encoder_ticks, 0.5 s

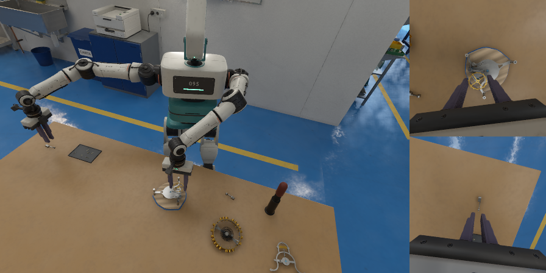R joints 63 96 -84 52 -75 76 59, 229 -775 81, 0 0 -100, -96 27 0, 18. L joints 103 -11 -129 65 -62 60 53, 503 -58 58, 7 1 -100, -20 -98 -2, 58. Torso joints 334. Base. Camera 1101 -13 954, -73 7 -68, 3 100 7
2767,3140,1098,2635,1196,2914,2722,18,3218,1926,584,2786,1343,2726,2652,58,334,0,0,2048

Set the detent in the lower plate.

2767,3140,1098,2635,1196,2914,2722,28,3184,1939,619,2781,1289,2747,2656,52,334,0,0,2048
